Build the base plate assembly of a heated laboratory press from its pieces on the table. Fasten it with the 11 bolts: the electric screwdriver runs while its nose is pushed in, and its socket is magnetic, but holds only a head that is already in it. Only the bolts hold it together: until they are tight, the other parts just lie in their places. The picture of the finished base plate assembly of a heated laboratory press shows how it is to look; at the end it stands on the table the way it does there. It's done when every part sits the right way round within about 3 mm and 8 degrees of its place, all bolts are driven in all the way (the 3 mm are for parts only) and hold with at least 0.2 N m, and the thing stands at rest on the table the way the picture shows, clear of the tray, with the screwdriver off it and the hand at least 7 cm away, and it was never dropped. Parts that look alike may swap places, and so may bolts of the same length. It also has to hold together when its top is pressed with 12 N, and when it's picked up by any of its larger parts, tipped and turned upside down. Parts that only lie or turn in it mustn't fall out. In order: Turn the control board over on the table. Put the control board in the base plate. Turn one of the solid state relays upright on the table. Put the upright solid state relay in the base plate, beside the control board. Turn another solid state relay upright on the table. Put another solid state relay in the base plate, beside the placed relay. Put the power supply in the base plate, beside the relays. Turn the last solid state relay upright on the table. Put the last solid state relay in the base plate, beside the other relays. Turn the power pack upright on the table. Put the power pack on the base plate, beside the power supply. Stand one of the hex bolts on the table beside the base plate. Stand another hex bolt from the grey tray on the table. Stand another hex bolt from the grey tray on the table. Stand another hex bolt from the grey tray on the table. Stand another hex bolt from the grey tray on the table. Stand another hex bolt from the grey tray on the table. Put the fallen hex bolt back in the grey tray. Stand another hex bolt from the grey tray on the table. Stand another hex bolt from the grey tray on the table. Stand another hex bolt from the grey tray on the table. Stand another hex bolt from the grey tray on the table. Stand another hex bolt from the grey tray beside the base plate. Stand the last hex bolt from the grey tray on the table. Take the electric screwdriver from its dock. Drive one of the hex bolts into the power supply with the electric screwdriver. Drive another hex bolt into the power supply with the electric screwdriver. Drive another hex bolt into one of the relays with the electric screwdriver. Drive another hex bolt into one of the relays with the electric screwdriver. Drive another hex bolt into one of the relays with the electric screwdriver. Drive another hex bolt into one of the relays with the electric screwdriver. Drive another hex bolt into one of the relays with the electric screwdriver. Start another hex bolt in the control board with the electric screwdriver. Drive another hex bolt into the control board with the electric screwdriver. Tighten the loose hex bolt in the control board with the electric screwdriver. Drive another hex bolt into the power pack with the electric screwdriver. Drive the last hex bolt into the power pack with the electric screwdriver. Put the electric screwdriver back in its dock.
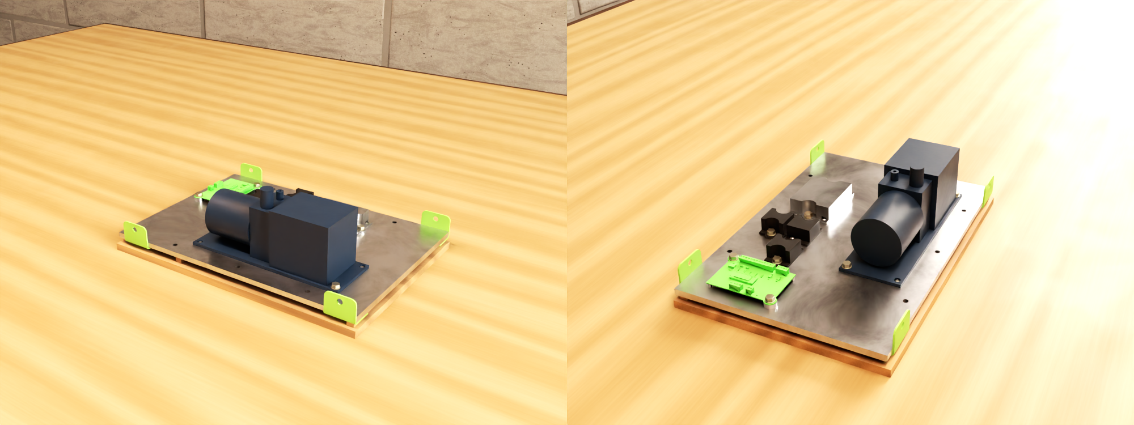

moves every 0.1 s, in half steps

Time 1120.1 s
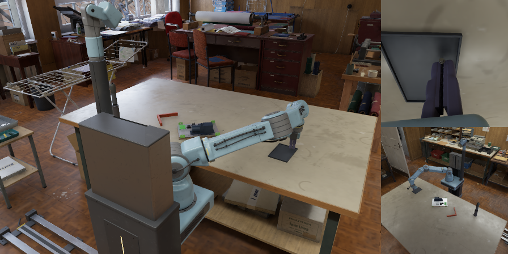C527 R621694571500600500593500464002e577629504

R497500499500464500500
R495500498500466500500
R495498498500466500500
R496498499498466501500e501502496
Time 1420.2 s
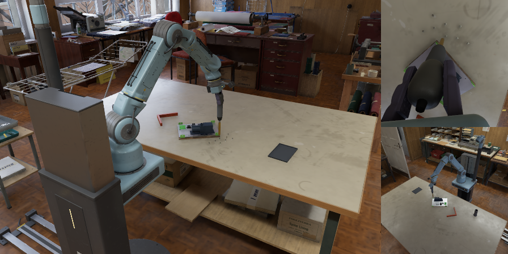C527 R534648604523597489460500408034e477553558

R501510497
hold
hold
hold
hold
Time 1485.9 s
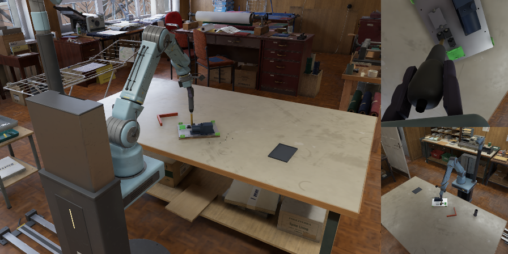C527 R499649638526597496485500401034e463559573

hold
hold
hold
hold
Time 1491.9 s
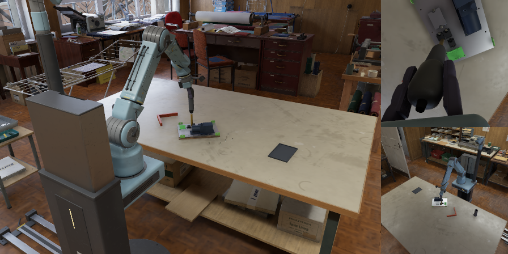C527 R499650638526597496485500401034e463560573

R498500501
R496496501
hold
hold
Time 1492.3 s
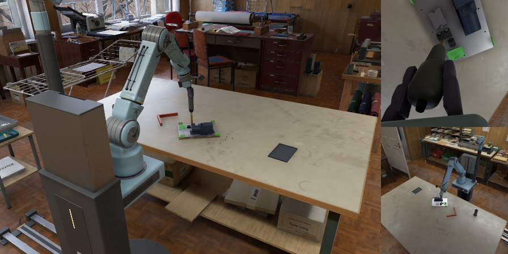C527 R499649638526596496485500401034e462559573

R500510500
R498514501
hold
R498508501
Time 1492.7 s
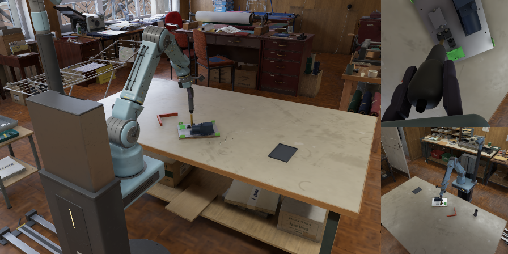C527 R499650638526596496486500401034e463560573

hold
hold
hold
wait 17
R498498501
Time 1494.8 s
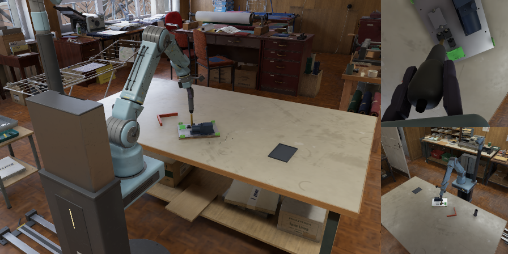C527 R499650638526596496485500401034e463560573

R498482501e499482503
R500466500e501462504
R500450500e503450501
R499450498e501450502
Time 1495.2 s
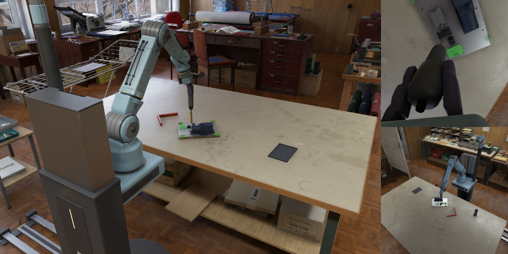C527 R499643638525597496485500401034e462553573

R500460500e501460502
R500474500
hold
hold
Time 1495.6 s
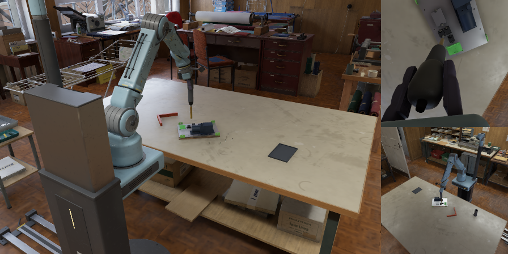C527 R499638638525597496485500401034e462548573

hold
hold
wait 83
R501494497
R503488490
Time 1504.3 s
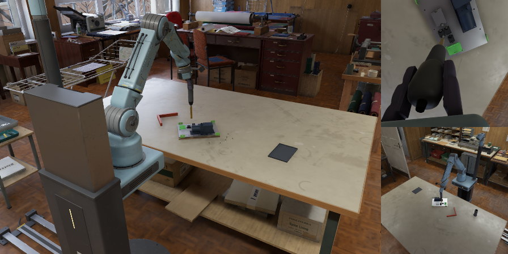C527 R499638638525597496485500401034e462548573

R511478477
R521472458
R528474443500498500500
R533480431
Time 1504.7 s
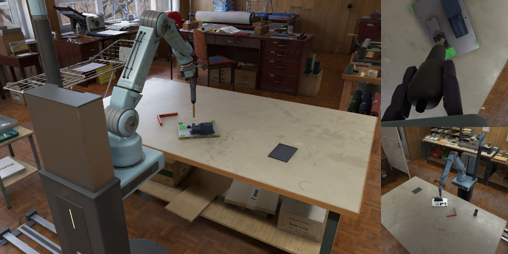C527 R503633629526597496486500401034e462543566

R537490425
R540498422500498500500
R539506420
R537514421
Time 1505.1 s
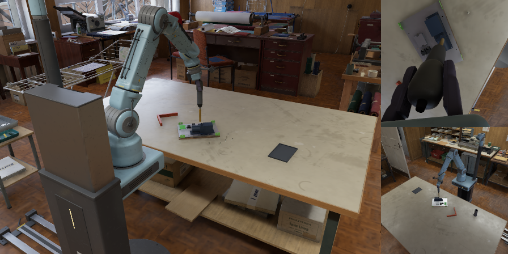C527 R511633612526597496487500401034e463538556

R537524425
R536536430498498501500
R532544440
R523552451
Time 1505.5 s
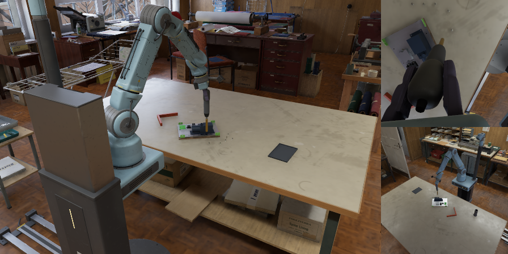C527 R519640597525597496488499401034e467538551

R514550467
R508538480
R502520493
R499508498
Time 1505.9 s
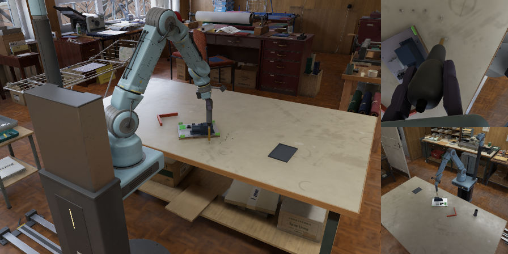C527 R521649592525597496488499401034e471540552

hold
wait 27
R499498498
R501498496
R501500491
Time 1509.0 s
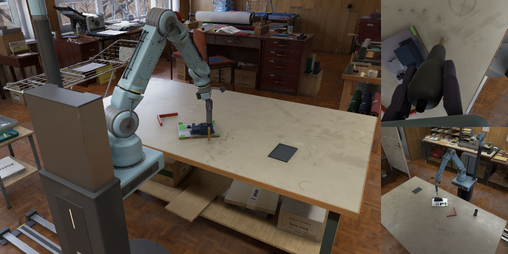C527 R521649592525597496488499401034e471540552

R500500489
R499500492
R499500496
R499500498
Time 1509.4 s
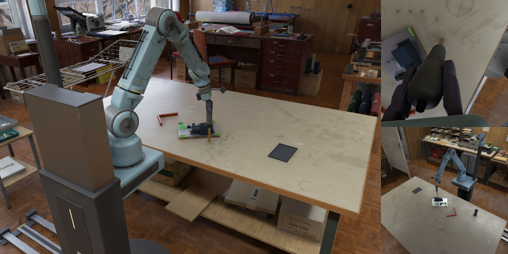C527 R521650590525597496488499401034e471540551

hold
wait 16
R500500500
R500504500
R500506500
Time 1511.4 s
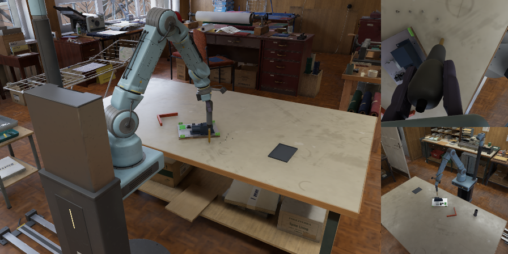C527 R521650590525597496488499401034e472540552

hold
R498498501
hold
hold
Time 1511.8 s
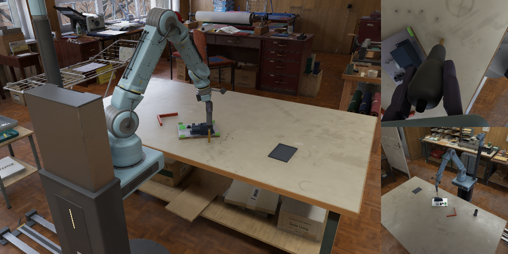C527 R521651590525597496488499401034e472541552

hold
hold
hold
hold
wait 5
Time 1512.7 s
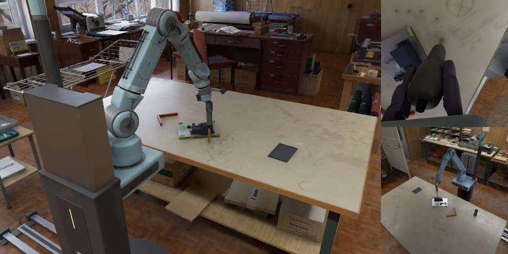C527 R521651590525597496488499401034e472541552

hold
hold
hold
hold
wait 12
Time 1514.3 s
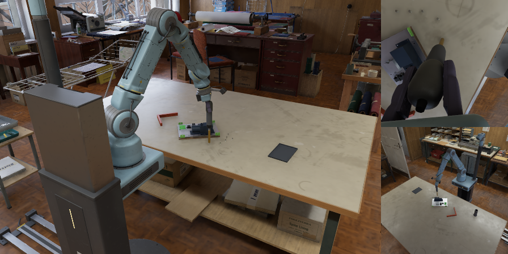C527 R521651590525597496488499401034e472541552

R500494500
R500488500
R499472503
R494458508
